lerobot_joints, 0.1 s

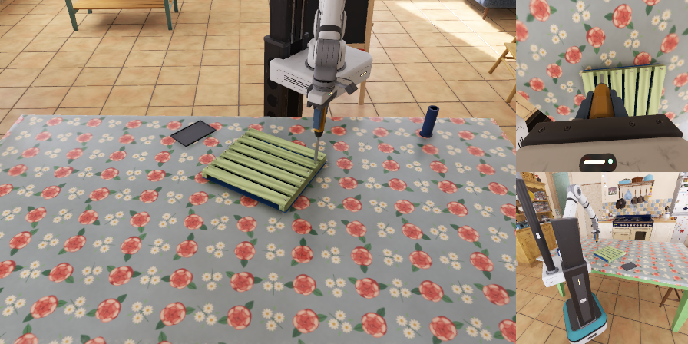R joints 55 25 113 0 42 113, 331 -397 961, -1 0 -100, 21 -98 0, 30. Torso joints 518. Base. Camera 957 -1316 1672, -54 55 -64, 72 69 0
{"j1.pos": 55.4, "j2.pos": 25.2, "j3.pos": 112.6, "j4.pos": 0.0, "j5.pos": 42.4, "j6.pos": 112.9, "grip.pos": 27, "t1.pos": 517.5, "forward.pos": 0.0, "left.pos": 0.0, "turn_left.pos": 0.0}

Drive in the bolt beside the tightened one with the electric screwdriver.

{"j1.pos": 55.3, "j2.pos": 25.8, "j3.pos": 112.8, "j4.pos": 0.0, "j5.pos": 41.6, "j6.pos": 113.0, "grip.pos": 8, "t1.pos": 517.6, "forward.pos": 0.1, "left.pos": -0.1, "turn_left.pos": 0.0}
